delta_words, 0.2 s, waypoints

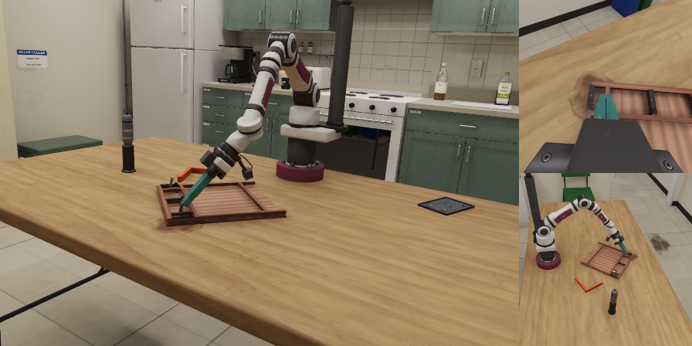R -165 357 1012, -62 76 -22, -31 2 95, 0. Camera 406, 1 26 96, 100 -5 0

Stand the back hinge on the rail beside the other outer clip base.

R down 3
